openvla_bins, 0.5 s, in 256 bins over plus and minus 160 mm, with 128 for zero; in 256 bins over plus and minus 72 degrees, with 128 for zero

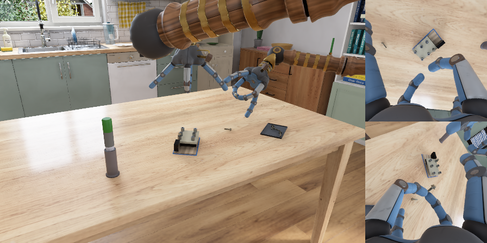R 245 -102 1186, -67 73 -16, -54 -32 78, 0, tips 0 -9 163, 115 0 177, 0 9 162, -115 0 177. L 22 -122 1061, -1 93 37, -9 37 -92, 22, tips 0 21 163, 146 0 157, 0 -21 163, -146 0 158. Base. Camera 524, 0 -93 -38

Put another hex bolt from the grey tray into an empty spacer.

71 104 135 99 99 157 0 128 128 128 128 128 128 128 128 128 128 128 128 169 97 171 128 128 128 29 128 128 128 128 128 128 128 128 128 128 128 128 128 128 128
